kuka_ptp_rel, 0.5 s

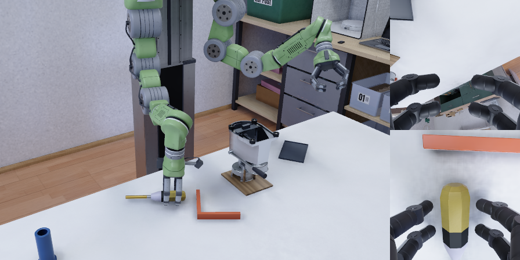R joints 17 -4 52 56 46 -134 61, 496 -345 781, -4 -7 -100, 87 -50 0, 53, tips 18 -35 147, 18 35 147, -18 35 146, -18 -35 146. L joints 30 -14 77 70 83 -127 -105, 563 300 1030, 62 -33 -71, 66 71 24, 34, tips 18 25 131, 18 -25 131, -18 -25 131, -18 25 131. Torso joints 653. Base. Camera 1478 -949 1597, -73 51 -45, 57 82 1

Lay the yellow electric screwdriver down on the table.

R: PTP_REL {A1 0.09, A2 -1.67, A3 8.29, A4 -2.46, A5 5.59, A6 -7.88, A7 5.27}
R: GRIP(53.9)
